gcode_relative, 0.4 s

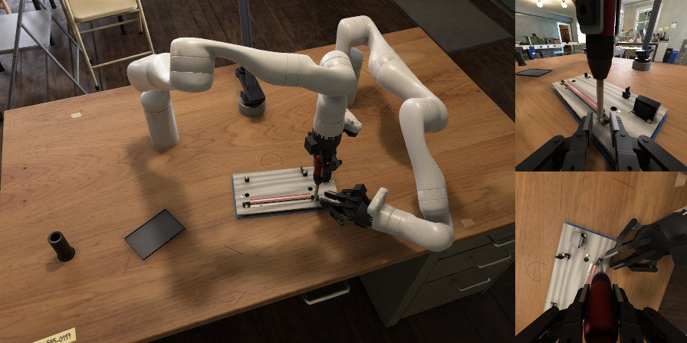R 465 52 181, 1 -1 -100, 99 14 1, 32. L 501 78 58, -77 -58 -24, -60 80 0, 25. Camera 1155 -357 1109, -60 20 -77, 31 95 0

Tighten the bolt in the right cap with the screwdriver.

T1 G91 G1 X-1.4 Y1.7 Z-6.3 A0.0 B0.0 C0.4 S0.0
